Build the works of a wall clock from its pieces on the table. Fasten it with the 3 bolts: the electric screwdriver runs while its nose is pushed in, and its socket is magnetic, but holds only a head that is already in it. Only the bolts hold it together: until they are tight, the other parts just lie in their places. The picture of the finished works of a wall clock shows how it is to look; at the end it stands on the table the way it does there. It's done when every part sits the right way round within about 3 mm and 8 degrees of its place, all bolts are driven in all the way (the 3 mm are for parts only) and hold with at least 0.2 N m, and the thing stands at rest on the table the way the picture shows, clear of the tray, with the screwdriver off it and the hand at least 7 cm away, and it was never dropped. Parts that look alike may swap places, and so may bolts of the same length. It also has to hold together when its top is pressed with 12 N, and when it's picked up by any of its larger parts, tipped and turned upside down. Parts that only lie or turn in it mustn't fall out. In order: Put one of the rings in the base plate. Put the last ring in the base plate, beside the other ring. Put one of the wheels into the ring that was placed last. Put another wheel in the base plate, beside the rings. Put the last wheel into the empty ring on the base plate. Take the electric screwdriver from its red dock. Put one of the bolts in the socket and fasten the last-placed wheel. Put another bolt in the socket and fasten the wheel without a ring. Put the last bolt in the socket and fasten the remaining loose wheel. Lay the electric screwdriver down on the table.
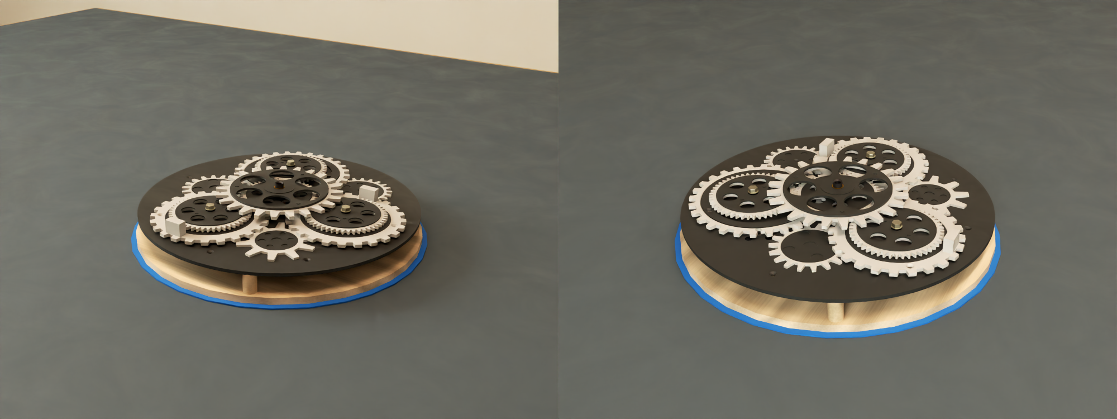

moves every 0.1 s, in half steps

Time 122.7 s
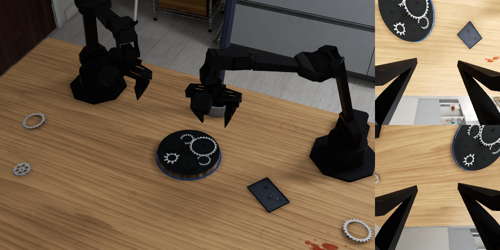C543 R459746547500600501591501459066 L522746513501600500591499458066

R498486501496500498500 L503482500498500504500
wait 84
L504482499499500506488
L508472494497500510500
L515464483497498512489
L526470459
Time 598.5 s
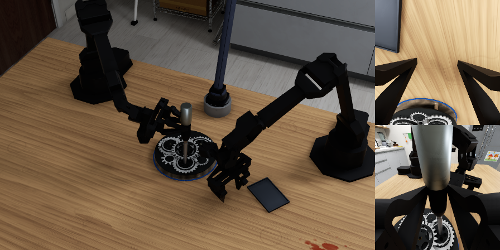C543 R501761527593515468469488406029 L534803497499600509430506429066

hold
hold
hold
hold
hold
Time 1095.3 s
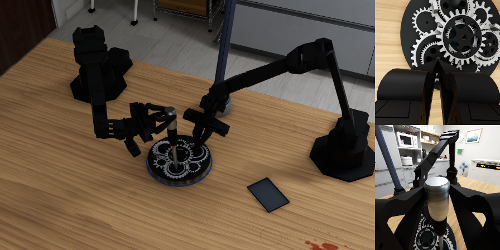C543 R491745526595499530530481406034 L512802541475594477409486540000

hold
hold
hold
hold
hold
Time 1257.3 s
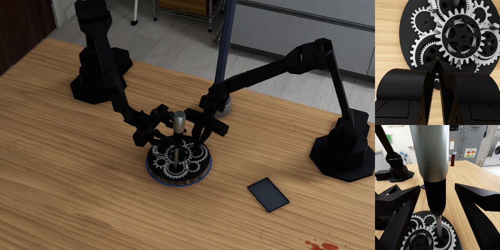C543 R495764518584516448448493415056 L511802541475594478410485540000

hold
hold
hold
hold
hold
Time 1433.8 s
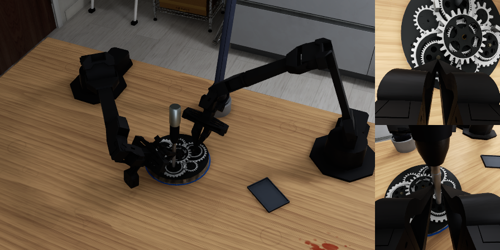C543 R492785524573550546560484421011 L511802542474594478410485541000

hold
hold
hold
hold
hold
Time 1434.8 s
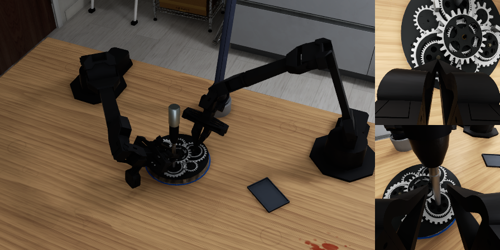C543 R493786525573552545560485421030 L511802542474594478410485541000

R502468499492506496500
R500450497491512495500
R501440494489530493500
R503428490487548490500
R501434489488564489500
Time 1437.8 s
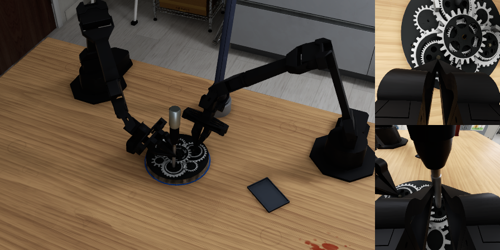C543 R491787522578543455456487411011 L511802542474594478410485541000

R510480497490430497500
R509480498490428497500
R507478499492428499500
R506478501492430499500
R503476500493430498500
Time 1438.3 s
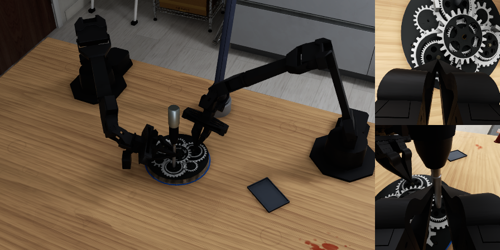C543 R492786523591542496503484401011 L511802542474594478410485541000

R501476502492430496500
R502476503492430496500
R501474504492430496500
R499474506492434496500
R499474506492442496500
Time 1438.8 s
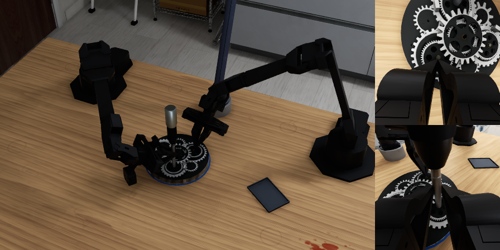C543 R493786524585542533543482412011 L511802542474594478410485541000

R498474504493458498500
R498476501493474498500
hold
hold
hold
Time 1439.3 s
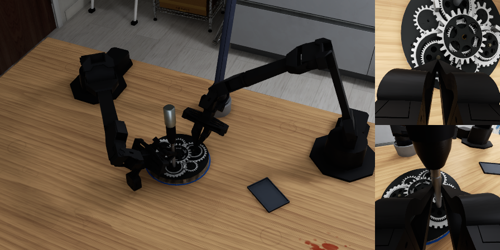C543 R493786525577542547559480422011 L511802542474594478410485541000

hold
hold
hold
R503472498495500497500 L493480501501500504500
hold
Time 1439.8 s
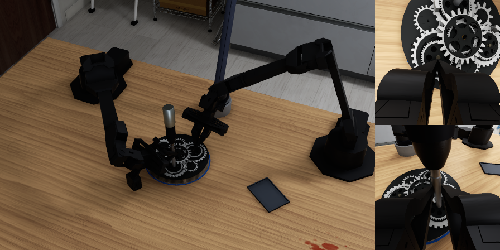C543 R492786525577542548560480422011 L511802542474594478410485541000

hold
hold
hold
hold
hold
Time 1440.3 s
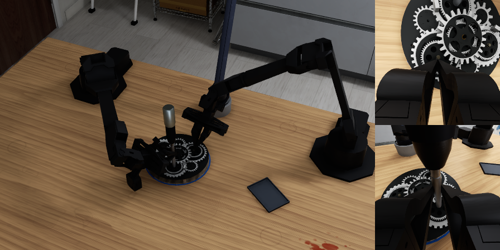C543 R493786525577542548560479422011 L511801542474594478410485541000

hold
hold
hold
hold
hold
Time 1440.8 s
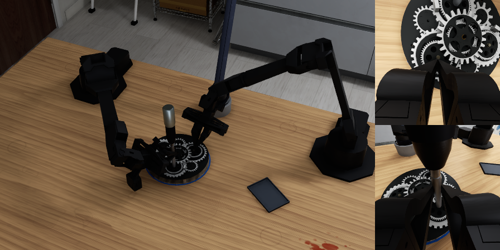C543 R493786525577543548560479422011 L511801542474594478410485541000

hold
hold
hold
hold
hold
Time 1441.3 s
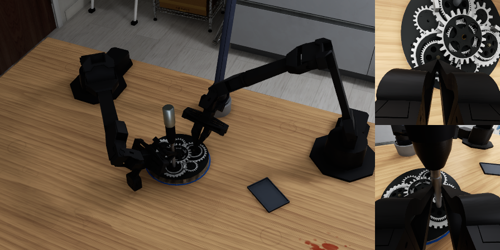C543 R493786525577543548560479422011 L511801542474594478410485541000

hold
R500472497
hold
hold
hold
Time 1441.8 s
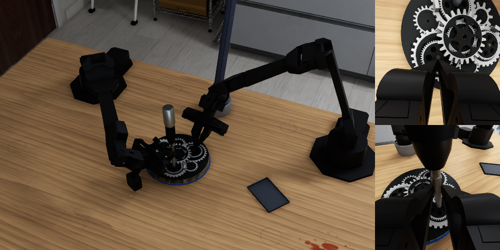C543 R493786525577543548560479423011 L511801542474594478410485541000

hold
hold
hold
hold
hold
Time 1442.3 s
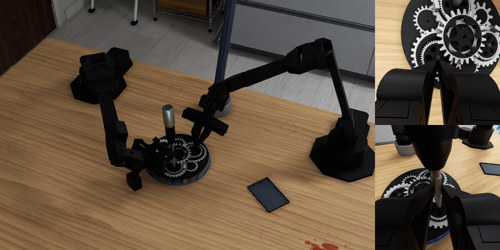C543 R493786525577543548560479423011 L511801542474594478410485541000

hold
hold
hold
hold
hold
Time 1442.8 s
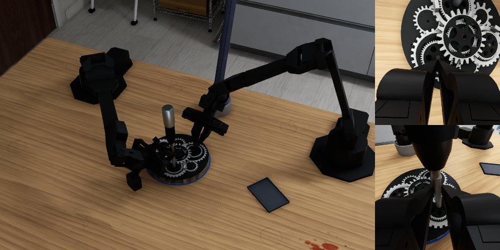C543 R492786525577542548560479423011 L511801542474594478410485541000

hold
hold
hold
hold
hold
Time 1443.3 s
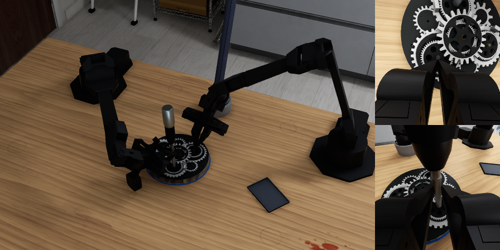C543 R492786525577542548560479422011 L511801542474594478410485540000

hold
hold
hold
hold
hold
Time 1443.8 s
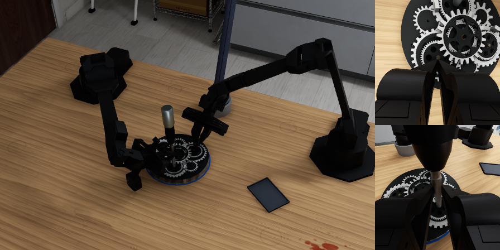C543 R492785525577542548560479422011 L511801542474594478410485540000

hold
hold
hold
hold
hold
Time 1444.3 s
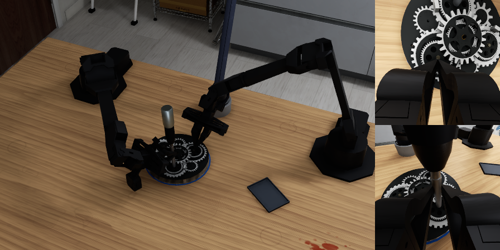C543 R492785525577542548560479422011 L511801542474594478410485540000

hold
hold
hold
hold
hold
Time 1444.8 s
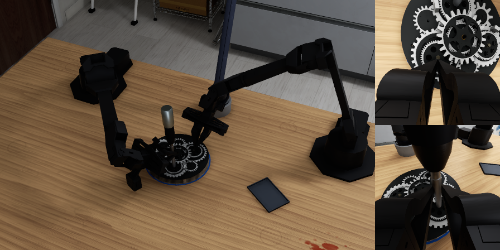C543 R492785525577542548559479422011 L511801542474594478410485540000

hold
hold
hold
hold
hold
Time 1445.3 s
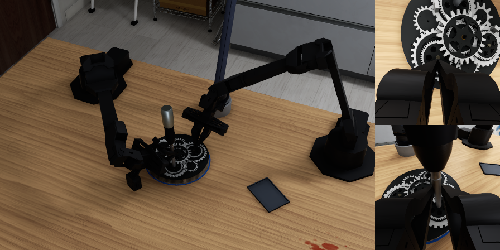C543 R492785525577542548559479422011 L511801542474594478410485540000

hold
hold
hold
hold
hold
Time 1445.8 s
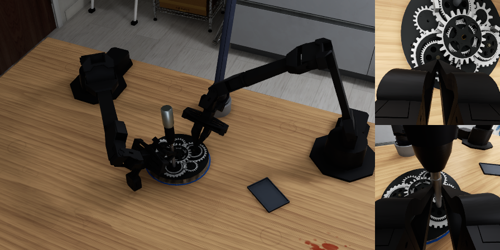C543 R492785525577542548559479422011 L511801542474594478410485540000

hold
hold
hold
hold
hold
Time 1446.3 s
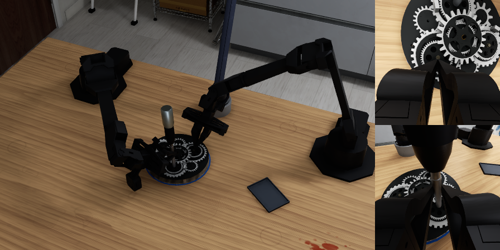C543 R492785525577542548559479422011 L511801542474594478410485540000

hold
hold
hold
hold
hold
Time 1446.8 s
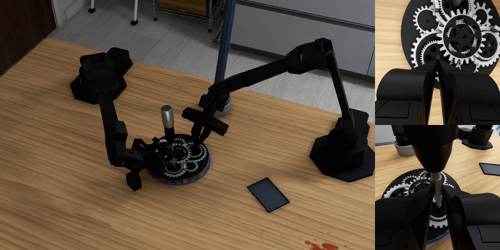C543 R492785525577542548559479422011 L511801542474594478410485540000

hold
hold
hold
hold
hold
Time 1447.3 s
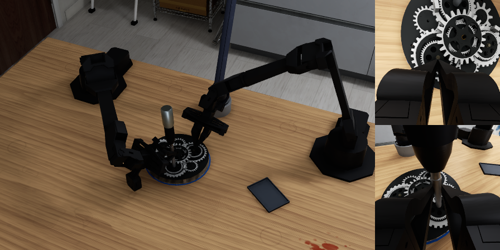C543 R492785525577542548559479422011 L511801542474594478410485540000

hold
hold
hold
hold
hold
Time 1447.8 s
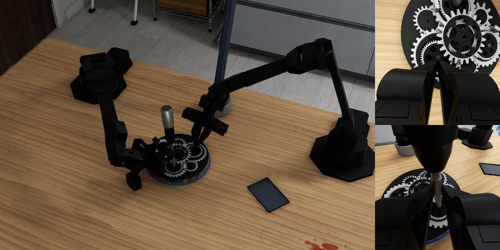C543 R492785525577542548559479422011 L511801542474594478410485540000

hold
hold
hold
hold
hold
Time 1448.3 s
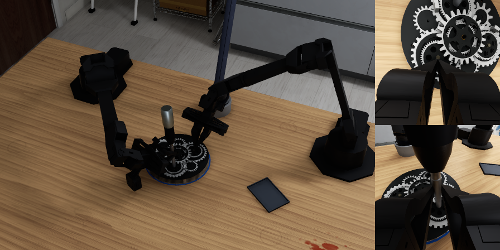C543 R492785525577542548559479422011 L511801542474594478410485540000

hold
hold
hold
hold
hold
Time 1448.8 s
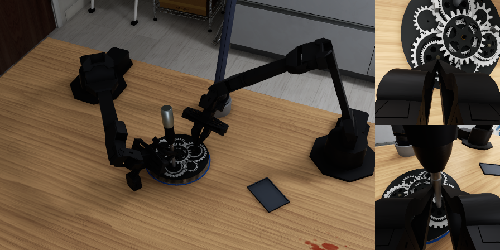C543 R492785525577542548559479422011 L511801542474594478410485540000

hold
hold
hold
hold
hold
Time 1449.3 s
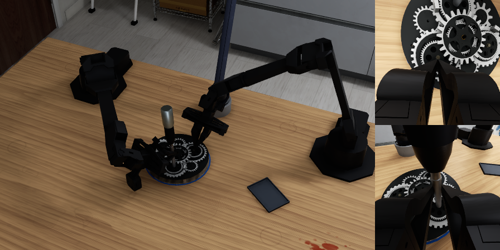C543 R492785525577542548559479422011 L511801542474594478410485540000

hold
hold
hold
hold
hold
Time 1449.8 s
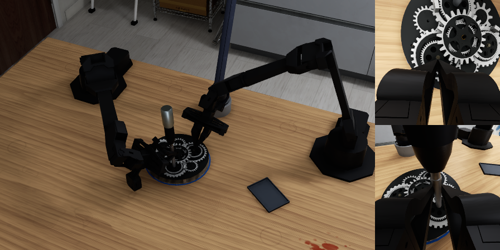C543 R492785525577542548559479422011 L511801542474594478410485540000

hold
hold
hold
hold
hold
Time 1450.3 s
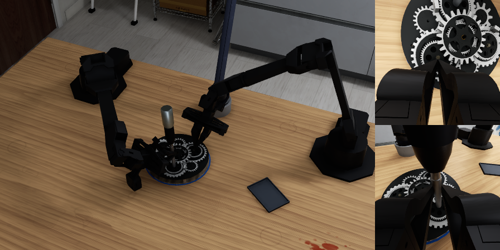C543 R492785525577542548559479422011 L511801542474594478410485540000

hold
hold
hold
hold
hold
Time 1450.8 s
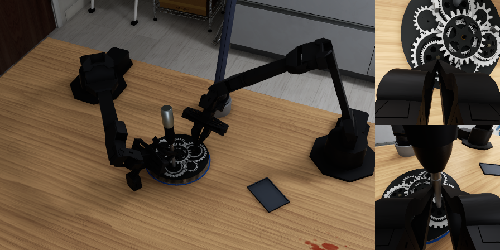C543 R492785525577542548559479422011 L511801542474594478410485540000

hold
hold
hold
hold
hold
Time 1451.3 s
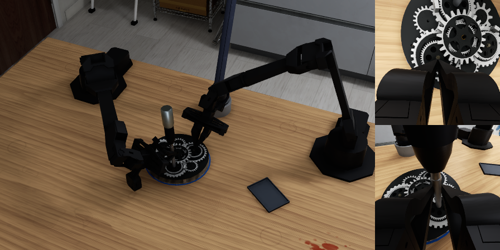C543 R492785525577542548559479422011 L511801542474594478410485540000

L494484499
L500494500500500503500
L504506499499500498500
L507512499499500496500
L512518498
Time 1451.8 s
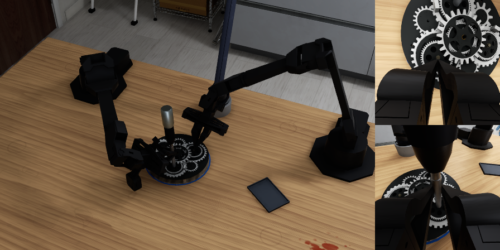C543 R492785525577542548559479422011 L511801542474594478410485540000

L514522499499500493500
L516528498500500490500
L519534498
L522540498500498487500
L524544498
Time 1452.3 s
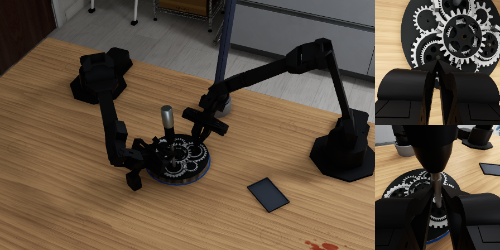C543 R492785525577542548559479422011 L511802542474594478410485541000

L526550500500498484500
L527552499
hold
hold
hold
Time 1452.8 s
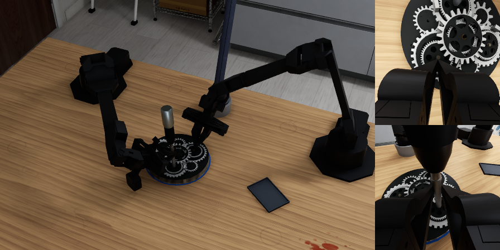C543 R492785525577542548559479422011 L511802542474594478410485541000

hold
hold
hold
hold
hold
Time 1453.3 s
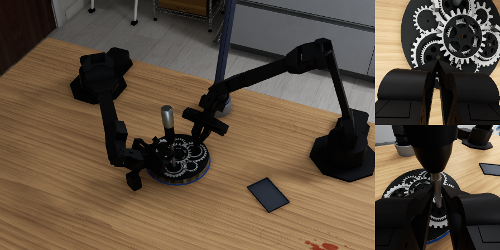C543 R492785525577542548559479422011 L511802542474594478410485541000

hold
hold
hold
L527552499
R503474498496500498519
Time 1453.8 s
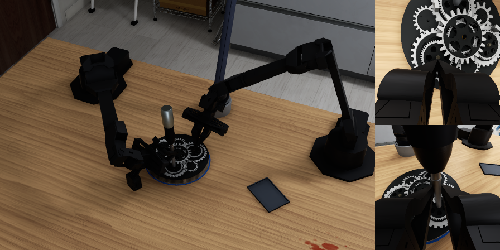C543 R492785525577542548559479422011 L511802542474594478410485541000

R500474497
hold
hold
R502470496495502497500
R502462496492506496500
